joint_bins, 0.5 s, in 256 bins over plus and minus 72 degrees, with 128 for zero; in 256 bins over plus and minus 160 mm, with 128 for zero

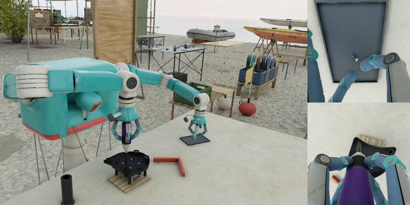R joints 104 42 -83 97 -74 84 111, 446 -86 240, 2 0 -100, -80 60 -1, 28, tips 0 -22 120, 20 0 119, 0 19 119, -21 0 119. L joints 28 75 -34 87 -102 81 -150, 424 531 26, -1 0 -100, -96 -30 1, 11, tips 0 12 111, 93 0 111, 0 -12 111, -96 0 109. Torso joints 404. Base. Camera 1049 -732 675, -57 76 -32, 79 61 5

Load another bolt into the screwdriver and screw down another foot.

128 128 128 128 128 128 128 26 128 128 128 128 128 128 128 128 128 128 128 128 128 128 128 128 128 128 128 22 128 128 128 128 128 128 128 128 128 128 128 128 128 128 128 128
